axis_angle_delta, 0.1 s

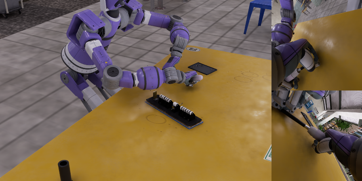R 617 45 7, 41 37 -83, 2 91 41, 0, tips 35 65 102, 20 40 65, 6 39 65, -10 38 58. L 459 57 -3, 28 -10 -95, 34 94 0, 0, tips 19 -42 106, 19 -53 107, 7 -45 64, -10 -43 56. Base. Camera 1275 -1522 905, -49 73 -48, 84 54 -3

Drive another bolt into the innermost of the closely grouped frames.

right position: 0.4 -0.2 0.2; rotation: -0.42 -0.08 -0.90 0.3; thumb: 0.0 0.1 0.0; index: 0.1 0.7 -0.6; middle: 0.0 0.8 -0.6; ring: -0.1 0.7 -0.5
left position: 0.3 0.0 -0.1; rotation: 0.30 -0.73 0.61 0.3; thumb: -0.1 -0.3 -0.2; index: 0.0 0.4 -0.1; middle: 0.0 0.0 0.0; ring: 0.0 0.0 0.0
base: 0.0 0.0 0.0
